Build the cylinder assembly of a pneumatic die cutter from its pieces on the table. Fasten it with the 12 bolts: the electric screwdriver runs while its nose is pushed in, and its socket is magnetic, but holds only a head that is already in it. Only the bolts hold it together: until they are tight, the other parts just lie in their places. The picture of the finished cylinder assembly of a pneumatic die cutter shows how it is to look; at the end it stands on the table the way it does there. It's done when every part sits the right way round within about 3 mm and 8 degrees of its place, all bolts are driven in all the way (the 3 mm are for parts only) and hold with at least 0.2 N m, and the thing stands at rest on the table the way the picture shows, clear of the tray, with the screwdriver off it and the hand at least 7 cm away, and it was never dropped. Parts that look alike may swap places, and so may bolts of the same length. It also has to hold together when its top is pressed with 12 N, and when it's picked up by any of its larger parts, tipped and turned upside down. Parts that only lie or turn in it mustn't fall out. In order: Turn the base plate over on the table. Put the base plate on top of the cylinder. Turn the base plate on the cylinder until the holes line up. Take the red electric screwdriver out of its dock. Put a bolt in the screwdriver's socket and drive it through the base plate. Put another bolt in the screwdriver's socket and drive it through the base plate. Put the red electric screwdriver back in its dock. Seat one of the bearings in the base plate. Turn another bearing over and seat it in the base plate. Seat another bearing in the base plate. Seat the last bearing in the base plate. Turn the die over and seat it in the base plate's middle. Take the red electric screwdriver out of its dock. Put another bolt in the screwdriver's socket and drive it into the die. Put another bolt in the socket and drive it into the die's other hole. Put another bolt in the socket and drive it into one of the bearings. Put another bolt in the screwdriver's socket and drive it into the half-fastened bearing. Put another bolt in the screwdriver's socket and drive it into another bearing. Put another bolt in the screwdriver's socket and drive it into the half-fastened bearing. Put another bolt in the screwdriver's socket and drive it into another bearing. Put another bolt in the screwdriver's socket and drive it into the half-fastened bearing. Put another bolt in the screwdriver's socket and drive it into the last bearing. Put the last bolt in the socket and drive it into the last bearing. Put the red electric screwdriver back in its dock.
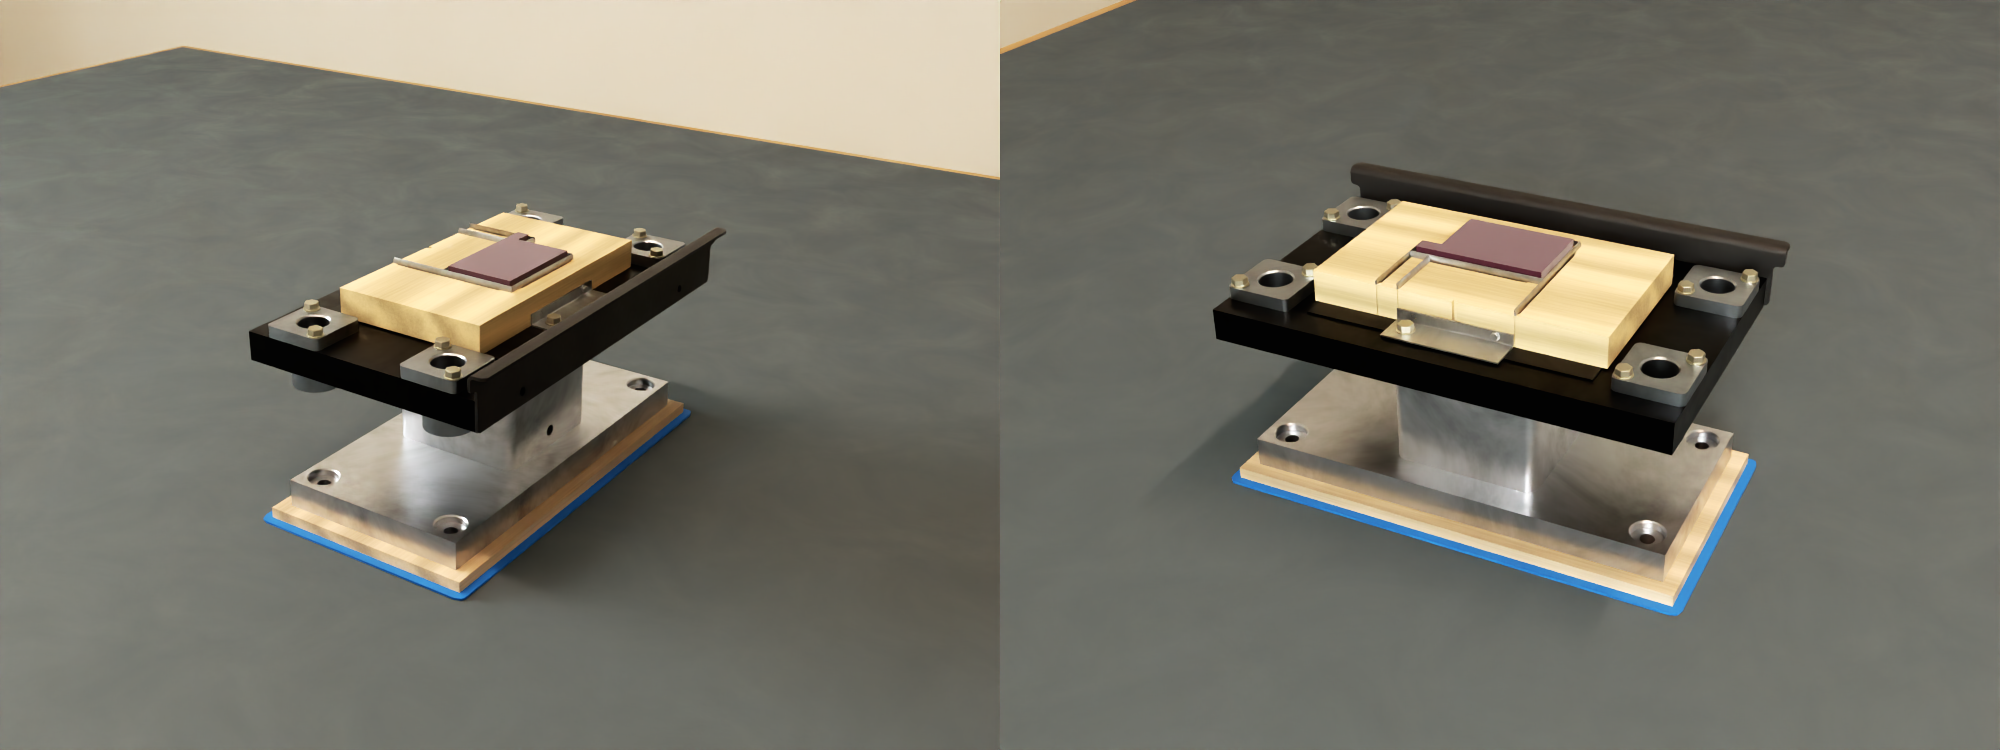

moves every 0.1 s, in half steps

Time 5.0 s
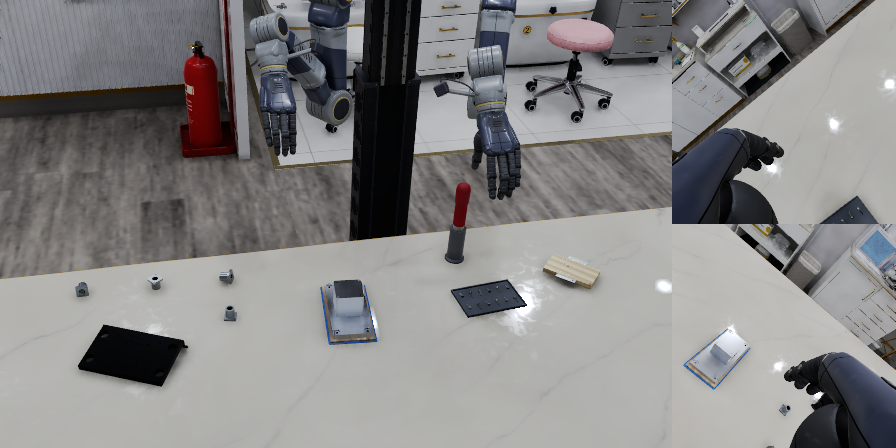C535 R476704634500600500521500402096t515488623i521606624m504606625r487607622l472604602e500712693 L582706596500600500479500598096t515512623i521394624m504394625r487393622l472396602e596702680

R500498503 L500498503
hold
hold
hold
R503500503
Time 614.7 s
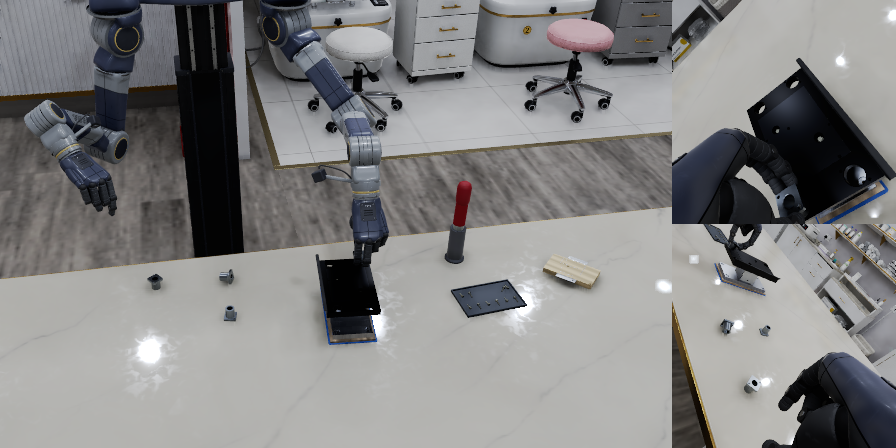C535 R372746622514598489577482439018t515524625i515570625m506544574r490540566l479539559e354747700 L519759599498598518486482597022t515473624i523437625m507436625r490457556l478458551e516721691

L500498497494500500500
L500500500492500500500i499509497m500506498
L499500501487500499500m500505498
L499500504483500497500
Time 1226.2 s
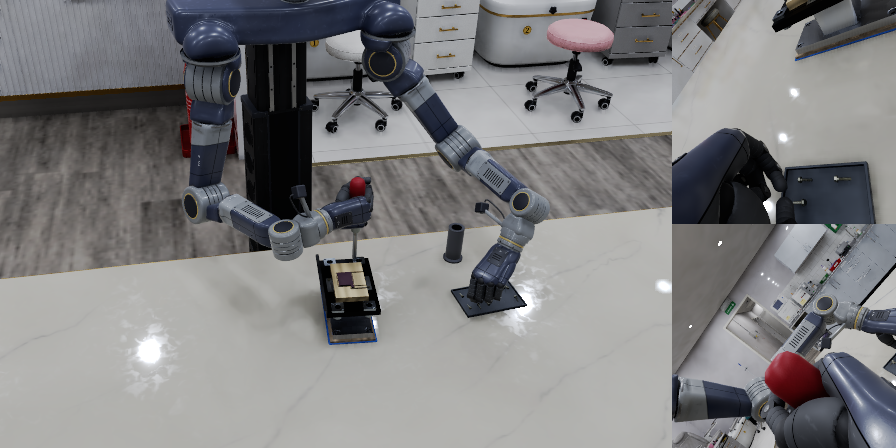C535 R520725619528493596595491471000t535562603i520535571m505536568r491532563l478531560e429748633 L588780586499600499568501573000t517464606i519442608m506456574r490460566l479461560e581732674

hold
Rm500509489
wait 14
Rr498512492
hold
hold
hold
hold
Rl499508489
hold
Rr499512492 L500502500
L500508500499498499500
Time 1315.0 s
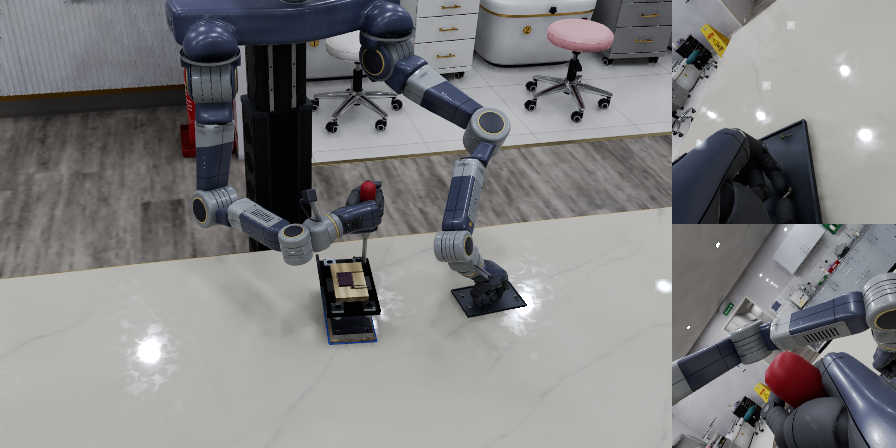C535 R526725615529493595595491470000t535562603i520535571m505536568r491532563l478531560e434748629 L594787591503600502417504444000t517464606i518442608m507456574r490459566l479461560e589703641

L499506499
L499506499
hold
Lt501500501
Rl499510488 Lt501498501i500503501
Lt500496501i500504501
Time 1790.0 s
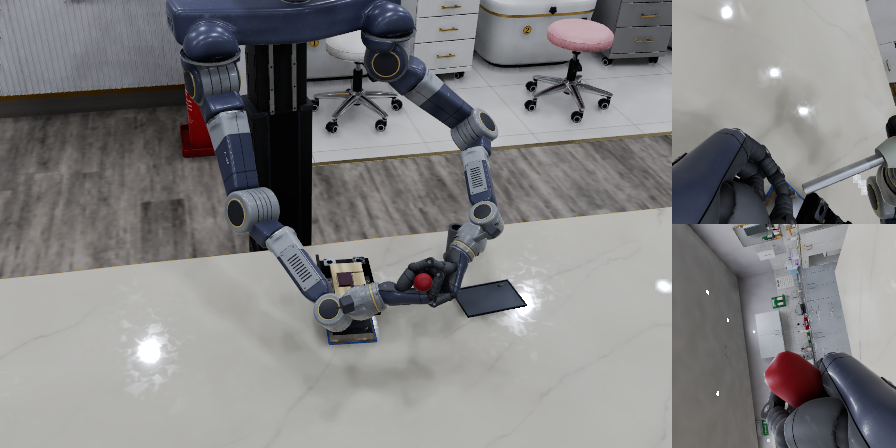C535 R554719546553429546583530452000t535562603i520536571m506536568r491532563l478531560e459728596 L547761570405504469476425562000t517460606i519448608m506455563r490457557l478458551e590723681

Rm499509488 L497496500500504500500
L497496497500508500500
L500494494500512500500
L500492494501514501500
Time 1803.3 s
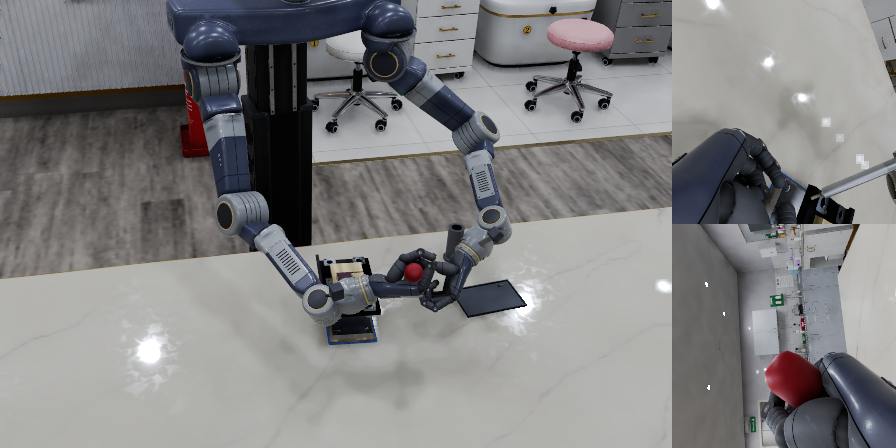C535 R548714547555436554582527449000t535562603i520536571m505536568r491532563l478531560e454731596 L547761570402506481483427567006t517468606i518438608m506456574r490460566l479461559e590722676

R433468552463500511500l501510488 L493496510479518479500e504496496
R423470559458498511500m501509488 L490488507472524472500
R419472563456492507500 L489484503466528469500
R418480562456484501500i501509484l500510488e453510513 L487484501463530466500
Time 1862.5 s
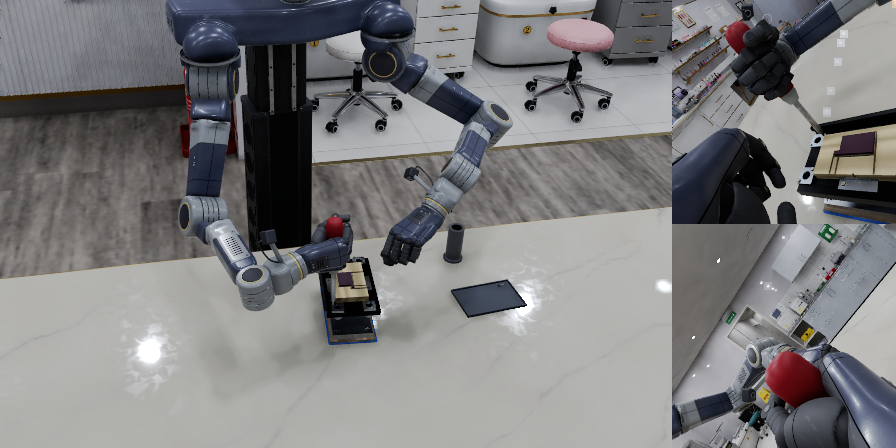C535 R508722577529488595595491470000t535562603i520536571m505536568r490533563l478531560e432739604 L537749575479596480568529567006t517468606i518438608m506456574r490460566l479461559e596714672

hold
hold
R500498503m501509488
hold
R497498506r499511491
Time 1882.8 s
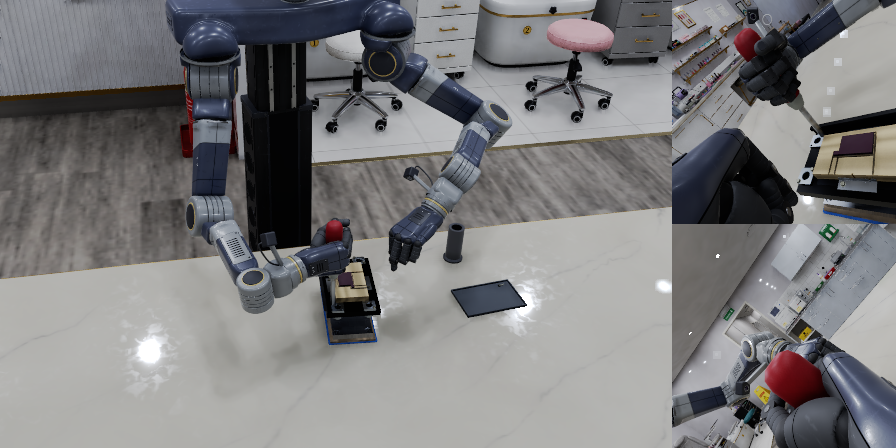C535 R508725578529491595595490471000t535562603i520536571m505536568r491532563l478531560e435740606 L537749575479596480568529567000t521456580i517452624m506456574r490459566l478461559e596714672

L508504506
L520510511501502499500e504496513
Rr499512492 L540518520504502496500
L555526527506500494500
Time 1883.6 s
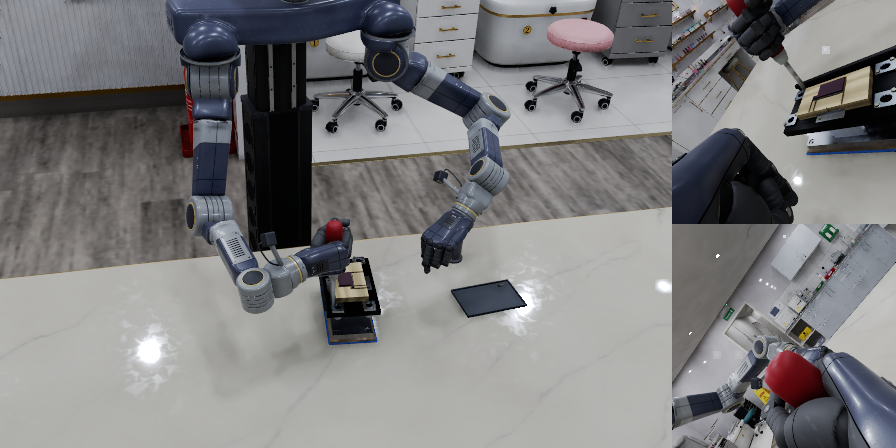C535 R508725578529491595595490471000t535562603i520536571m505536568r491533563l478531560e435740606 L558758586486598486571519568000t521456580i517452624m506456574r490459566l478461559e597713684

Rr498511491 L578532541507502493500e503492531
L579532537507502493500
L582534537509502492500
L583536538509502492500
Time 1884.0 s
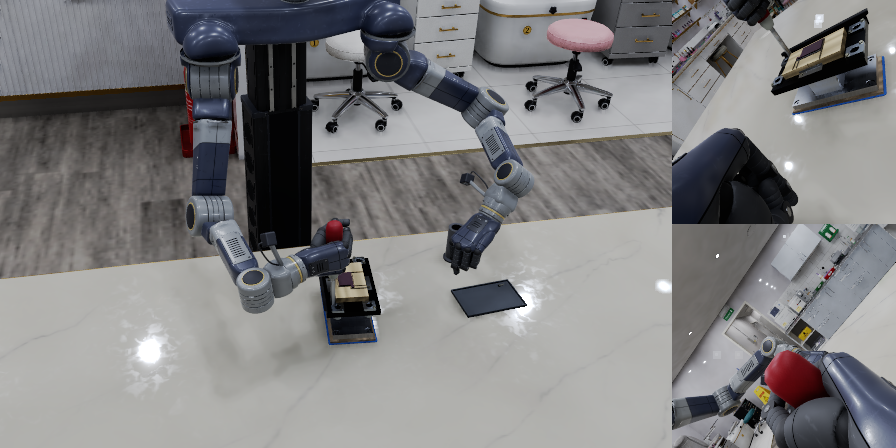C535 R508725578529491595595491470000t535562603i520536571m505536568r491532563l478531560e435740606 L576766594491599492573512567000t521456580i517452624m506456574r490459566l478461559e597713690

L583538538510502490500e504490510
L581538538509502492500
L572536536507500493500
L558532530506500492500e503494500
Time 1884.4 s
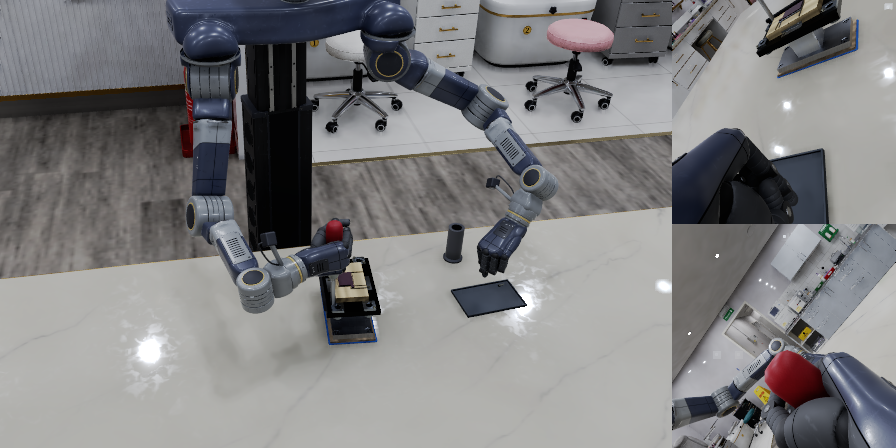C535 R508725578529491595595491470000t535562603i520536571m505536568r491532563l478531560e435740606 L594774603497600497574504567000t521456580i517452624m506456574r490459566l478461559e597712692

L540528523
L523524514503500497500
Rl500508488 L508518506
Rm500508488 L500512500
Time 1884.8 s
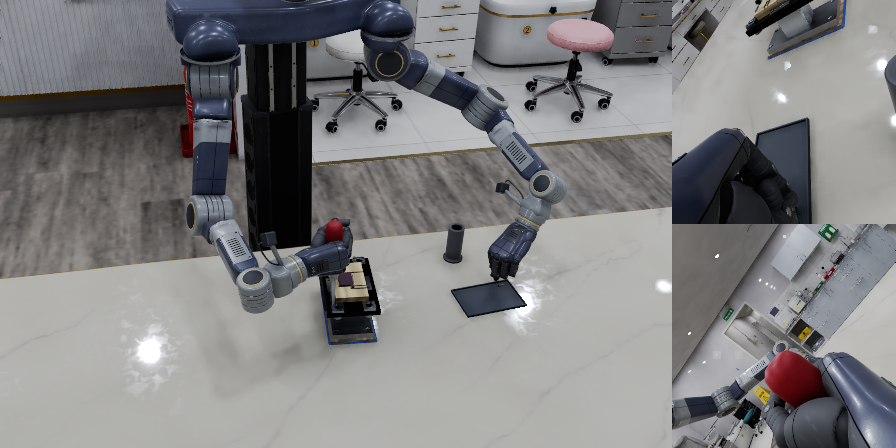C535 R508725578529492595595491470000t535562603i520536571m505536568r491532563l478531560e435740606 L601780607499600499574501567000t521456580i517452624m506456574r490459566l478461559e597712691

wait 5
Rl500509489
hold
hold
hold
Rr499512492
hold
hold
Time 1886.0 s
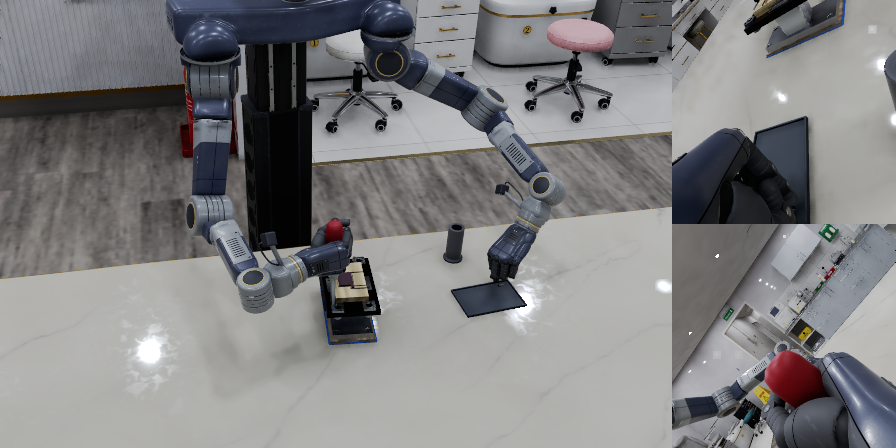C535 R508725578529491595595490470000t535562603i520536571m506536568r491532563l478531560e435740606 L601780606499600500574501567000t521456580i517452624m506456574r490459566l478461559e597712691

hold
Rr499511491
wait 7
L499500501
L499502501
L497506503500502497500
Rr498511492 L497506500
L497504500
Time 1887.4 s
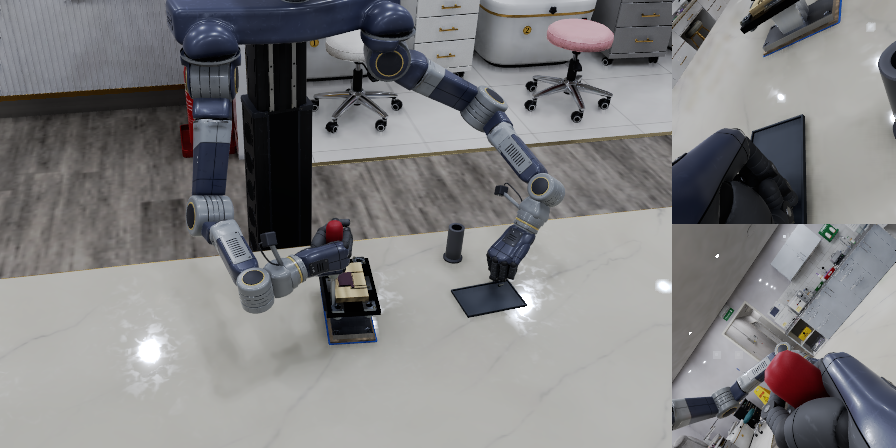C535 R508725578529491595595491470000t535562603i520536571m506536568r491532563l478531560e435740606 L601781607500600499575500566000t521456580i517452624m506456574r490459566l478461559e597713691

L500504500
hold
L500500497
L500500497
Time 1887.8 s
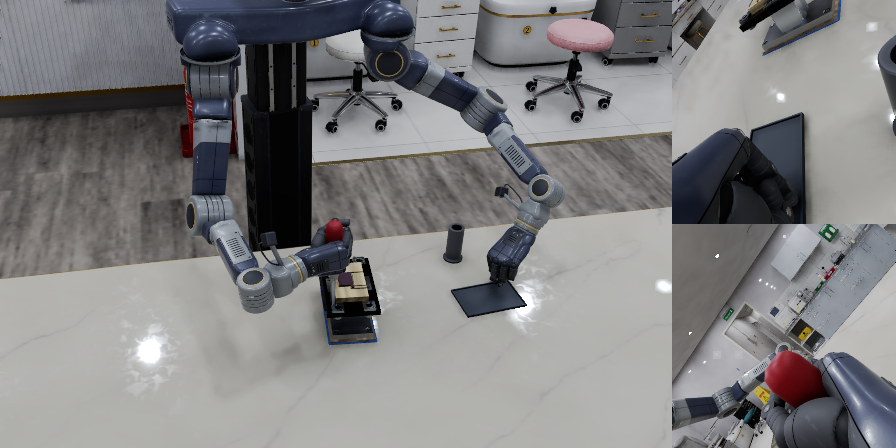C535 R508725578529491595595491470000t535562603i520536571m506536568r491532563l478531560e435740606 L601782607500600499575500566000t521456580i517452624m506456574r490459566l478461559e597713691

Rl501509489 L501500496
L504498493
L506498492
Ri503509484 L504500493
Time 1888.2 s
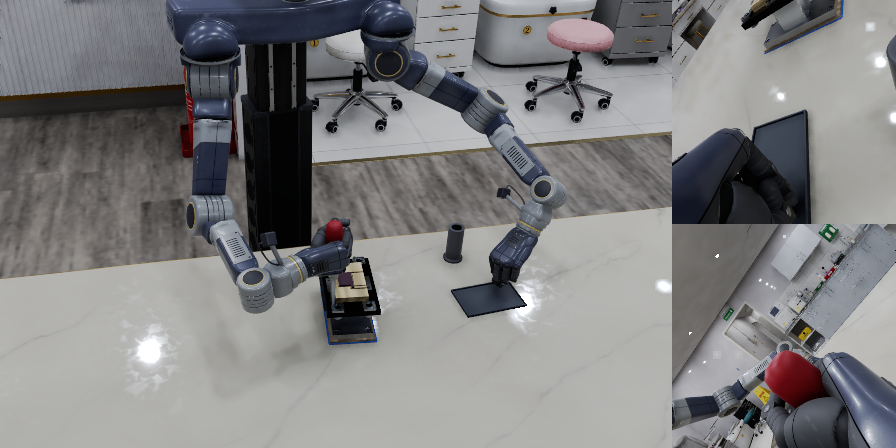C535 R508725578529491595595490470000t535562603i520536571m506536568r491532563l478531560e435740606 L602782605500600500575500566000t521456580i517452624m506456574r490459566l478461559e597713689

L504500493
L506498494
Rl500509489 L507498493
L504502493
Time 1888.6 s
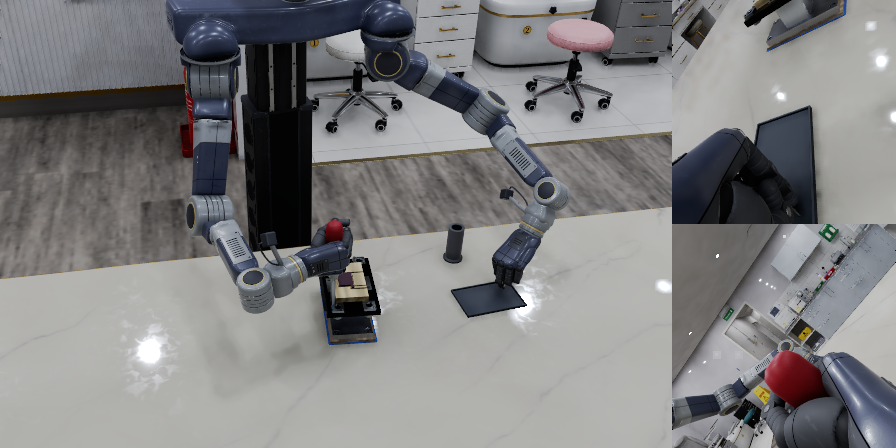C535 R508725578529491595595491470000t535562603i520536571m506536568r491532563l478531560e435740606 L604782604500600499575500566000t521456580i517452624m506456574r490459566l478461559e597713687

L504502493
L504500493
L504496493
Rr499511491 L504492496
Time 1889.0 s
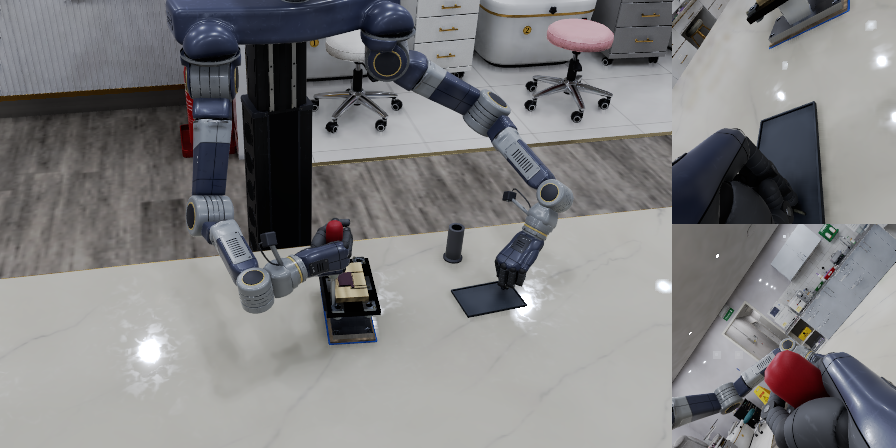C535 R508725578529491595595491470000t535562603i520536571m506536568r491532563l478531560e435740606 L605782602500600500575500566000t521456580i517452624m506456574r490459566l478461559e598712685

L504488496500498500500
L504482496500494500500e508486500
L510474496500490500500
L520468494500480500500
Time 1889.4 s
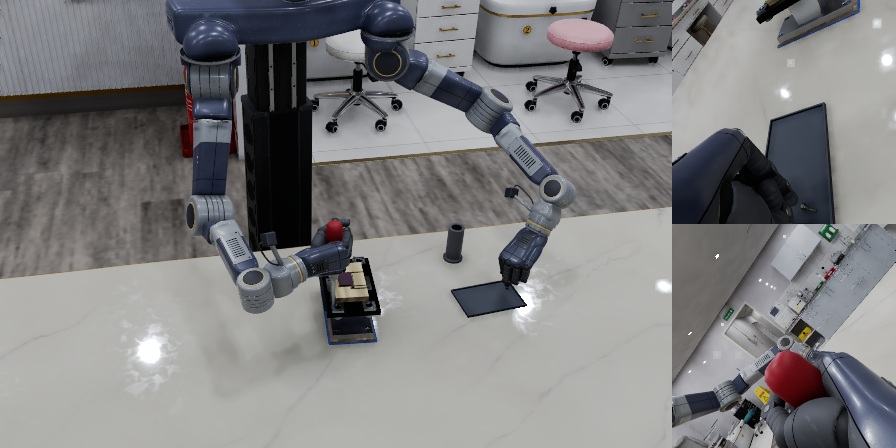C535 R508725578529491595595491470000t535562603i520536571m506536568r491532563l478531560e435739606 L607779602500600500572500569000t521456580i517452624m506456574r490459566l478461559e599710686

L528468494500470500500
Rm499509488 L533470493500464500500
L531476494500464500500
L518486496500474500500
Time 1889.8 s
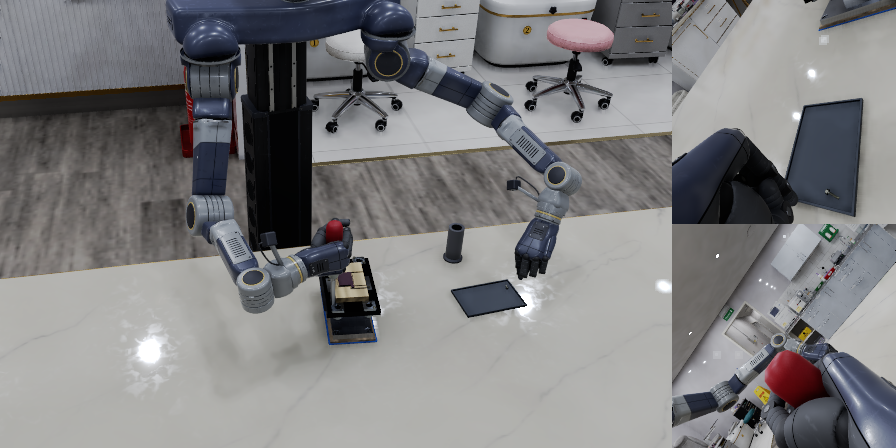C535 R508725578529491595595490470000t535562603i520536571m505536568r491532563l478531560e435739606 L614773600500600500553500585000t521456580i517452624m506456574r490459566l478461559e600708689

L508492500500486500500
Ri502510484
hold
L499500499500500500500
hold
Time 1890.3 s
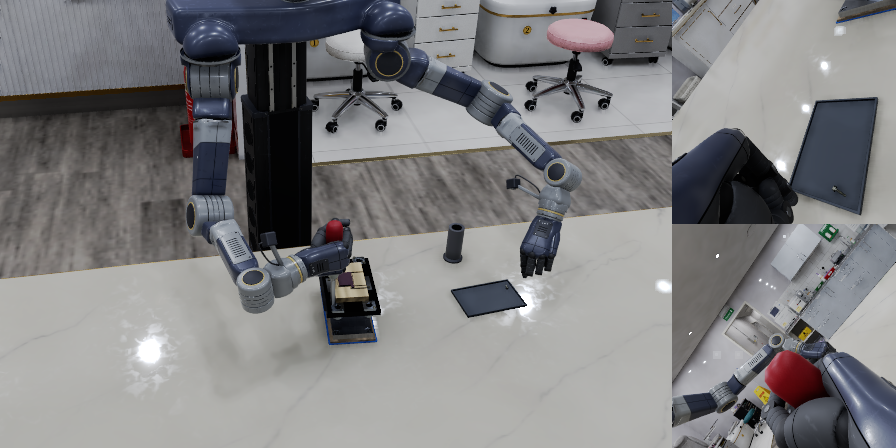C535 R508725578529491595595491470000t535562603i520536571m505536568r491532563l478531560e435739606 L615772600500600500547500588000t521456580i517452624m506456574r490459566l478461559e599708691

Rm500509488 L497498500
hold
Lt500500501i500498501
Rl499509489 Lt499500513i498486503
Rr498512492 Lt497514535i497467504
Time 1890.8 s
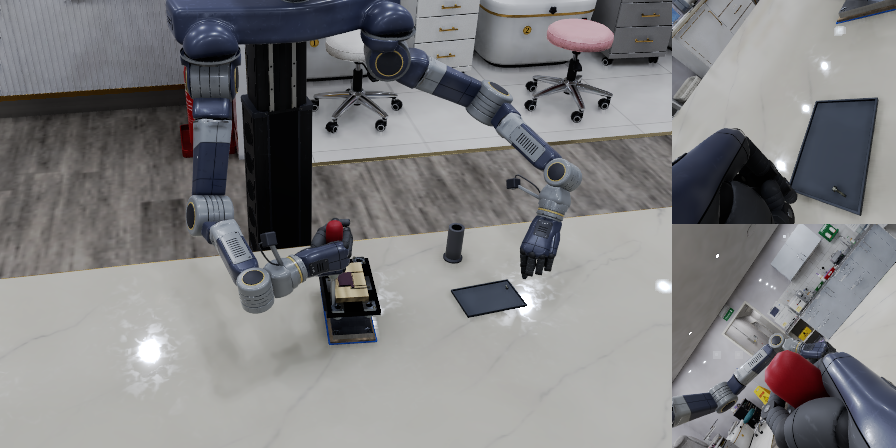C535 R508725578529491595595491470000t535562603i520536571m505536568r491532563l478531560e435739606 L615772600500600500547500588000t521456588i516446626m506456574r490459566l478461559e600708691

Lt495542542i498454501l501500500
Lt495553528i499455496
Rl500509489 Lt498540509i501472495
Lt499519498
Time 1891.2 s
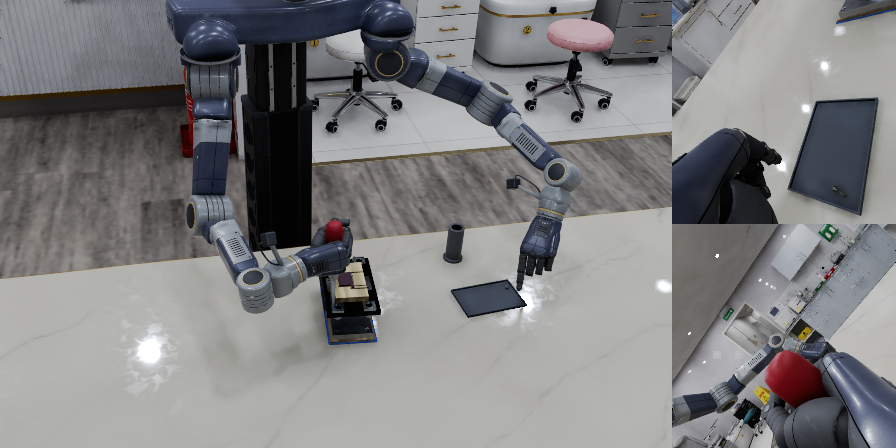C535 R508725578529492595595491470000t535562603i520536571m505536568r491533563l478531560e435739606 L615772600500600500547500588065t516507624i515398625m506456574r490459566l478461559e600708691

Lt500508498
hold
hold
Rr499511491
hold
hold
hold
hold
hold
hold
Rl501509489
hold
hold
hold
hold
hold
Rl500509489
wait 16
Rr498512492
hold
hold
Rl499509489 Lt500497501i500503501
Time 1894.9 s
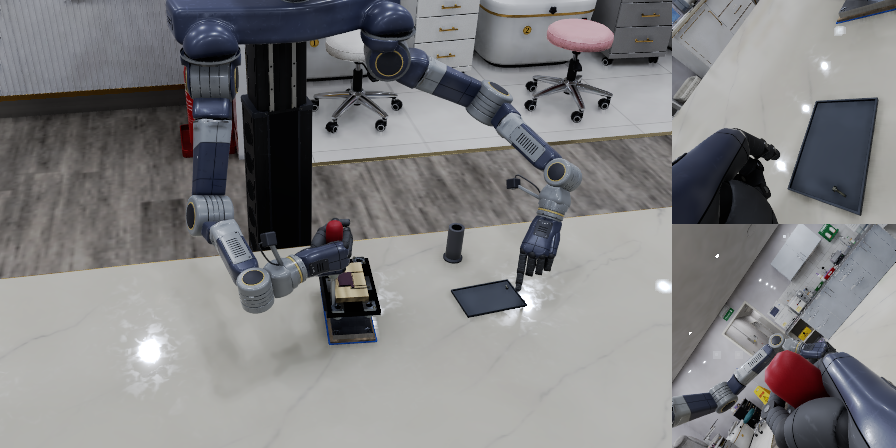C535 R508725578529491595595491470000t535562603i520536571m505536568r490533563l478531560e435739606 L615772600500600500547500588072t515513623i515394624m506456574r490459566l479461559e600708691

Lt501482502i499516504
Lt503456490i500536505
Ri503510484 Lt505449466i501546501
Rr499511491 Lt504464456i502540497l499500500
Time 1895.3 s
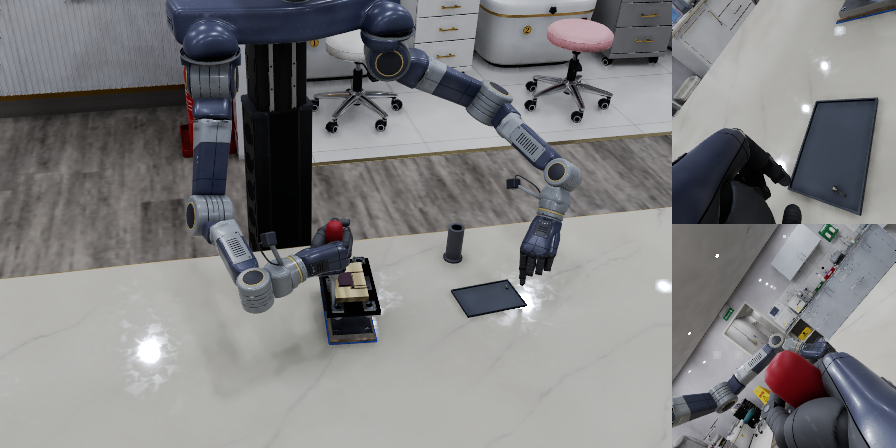C535 R508725578529492595595491470000t535562603i520536571m505536568r490533563l478531560e435739606 L615772600500600500547500588000t520461605i515437628m506456574r490459566l478461559e600708691

Rl500509489 Lt502487470
Lt501498485i501509498
hold
hold
Lt500500499
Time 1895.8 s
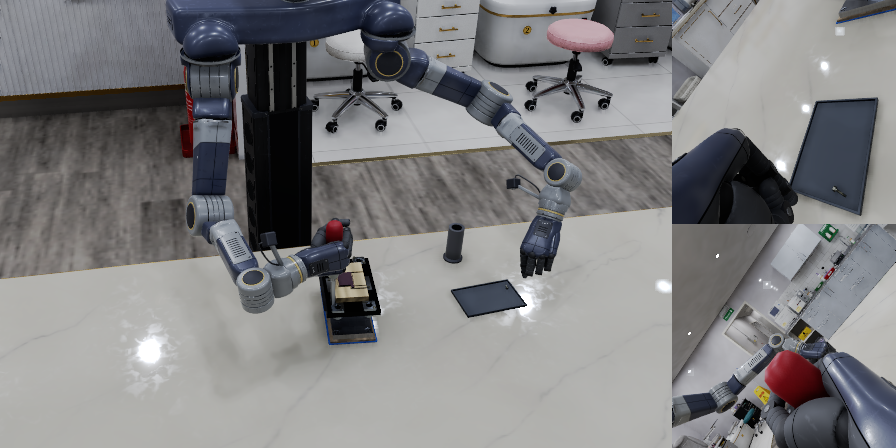C535 R508725578529492595595491470000t535562603i520536571m505536568r491532563l478531560e435739606 L615772600500600500547500588000t521455581i517452625m506456574r490459566l478461559e600708691

R497512500
hold
L496500501
L490506504
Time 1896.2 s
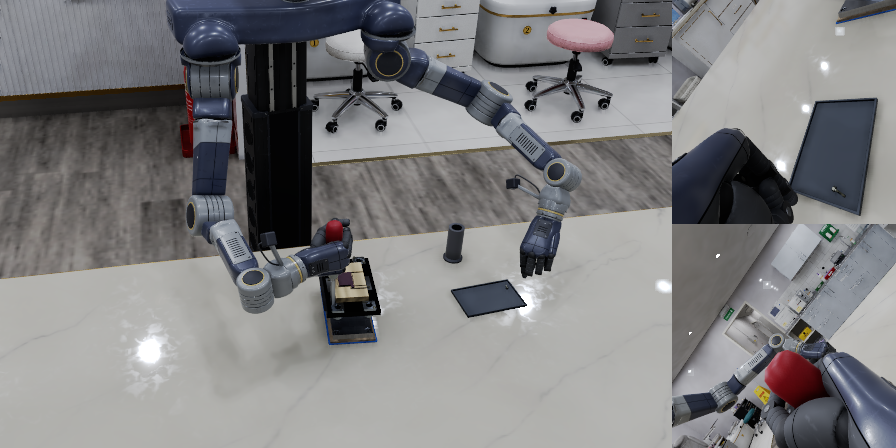C535 R508725578529492595595490471000t535562603i520536571m505536568r491532563l478531560e435739606 L615772600500600500547500588000t521456581i517452625m506456574r490459566l478461559e599708691

Rl500509489 L486512508e497504511
L480522511
L479528510
L480530508
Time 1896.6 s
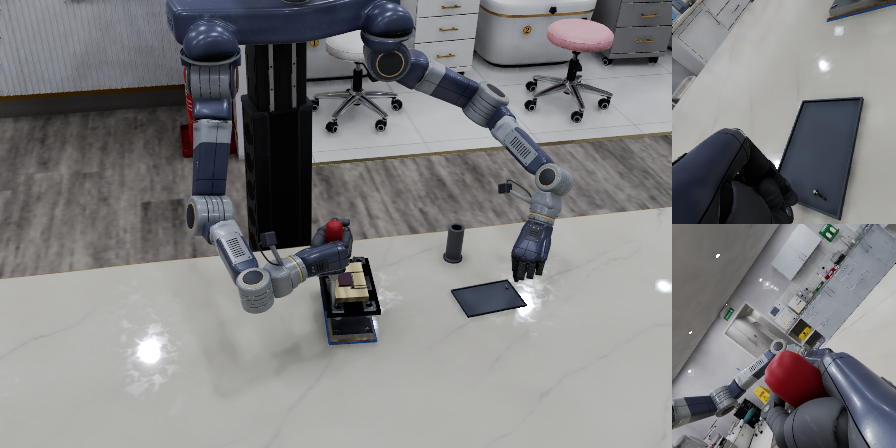C535 R508725578529492595595490471000t535562603i520536571m505536568r491532563l478531560e435740606 L611777603500600500547500588000t521456581i517452625m506456574r490459566l478461559e598711693

L484528507
Rl501509488 L493518504
L496508501
hold
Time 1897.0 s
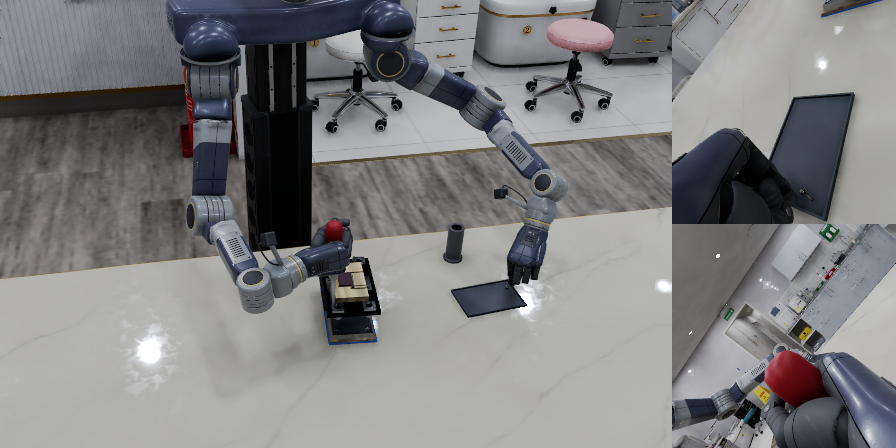C535 R508725578529492595595490471000t535562603i520536571m505536568r491532563l478531560e435740606 L610781603500600500547500588000t521456581i517452625m506456574r490459566l478461559e596713694

L497500500
hold
hold
hold
Rl500509489
hold
hold
Ri502510484
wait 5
Rm500509488
hold
Rr498512492
hold
hold
hold
Rl499509489 L499500499
L499502499
L499502499
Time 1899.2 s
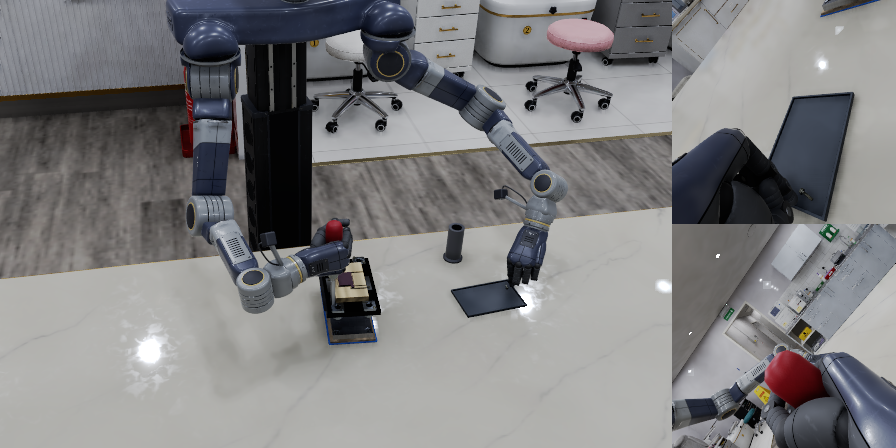C535 R508725578529492595595490471000t535562603i520536571m506536568r490533563l478531560e435740606 L610781603500600500547500588000t521456581i517452625m506456574r490459566l478461559e596713694

L500502500
Rr499511491 L500502500
Rl500509489 L497502500
L496502499
